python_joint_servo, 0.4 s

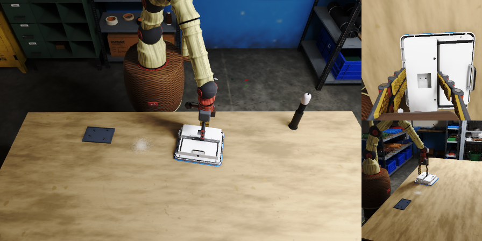R joints -31 21 26 99 1 34 -50, 497 280 823, 0 0 -100, 99 -17 0, 71. Torso joints 161. Base. Camera 1373 171 1893, -66 0 -75, 0 100 0
arm.servo_j([-0.538, 0.369, 0.452, 1.727, 0.011, 0.586, -0.868])
arm.gripper.move(0.071)
torso.move(0.161)
base.move(0.000, 0.000, 0.000)

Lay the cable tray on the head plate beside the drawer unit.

arm.servo_j([-0.538, 0.368, 0.453, 1.729, 0.011, 0.584, -0.869])
arm.gripper.move(0.084)
